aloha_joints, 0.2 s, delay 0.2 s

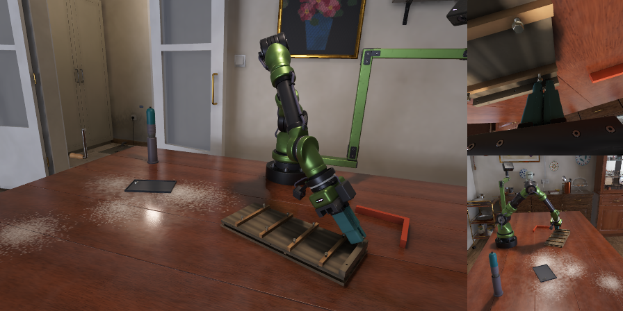R joints 15 39 31 110 36 28 -103, 428 205 44, 16 61 -78, -92 38 10, 6. Camera 1030 119 371, -91 -30 -27, -32 95 3
[0.256, 0.689, 0.541, 1.927, 0.634, 0.490, -1.801, 0.06]

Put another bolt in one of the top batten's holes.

[0.256, 0.688, 0.541, 1.927, 0.634, 0.491, -1.801, 0.22]
